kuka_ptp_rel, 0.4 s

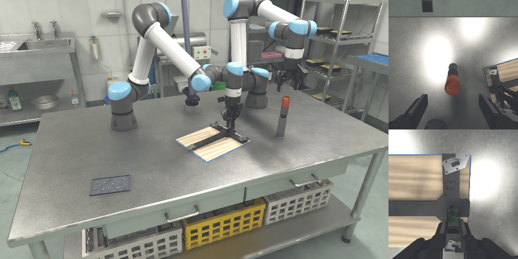R joints 45 22 106 128 90 27, 368 77 78, 0 0 -100, -31 95 0, 22. L joints -3 -12 113 102 90 -3, 466 311 261, 0 0 -100, 0 -100 0, 85. Camera 1451 -522 700, -82 31 -48, 35 94 0

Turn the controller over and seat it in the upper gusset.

R: PTP_REL {A1 2.44, A2 2.33, A3 -0.50, A4 1.83, A5 0.01, A6 2.44}
R: GRIP(0.0)
